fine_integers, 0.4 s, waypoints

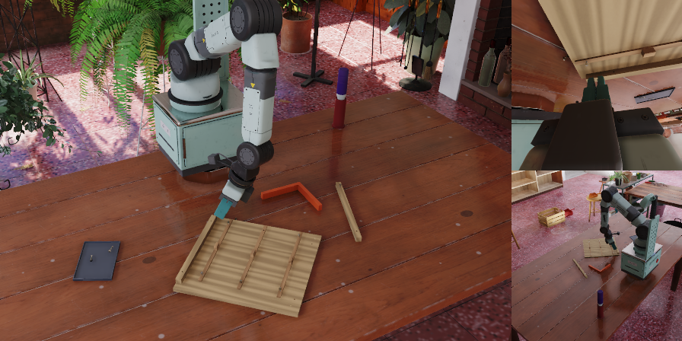R 313 -102 62, -29 -30 -91, 72 -70 0, 6. Camera 1553 -698 1068, -73 42 -54, 48 88 2
31303,-10208,6191,26890,11328,-5803,596

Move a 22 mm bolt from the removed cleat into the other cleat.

30439,-11184,5529,26829,11387,-5794,11
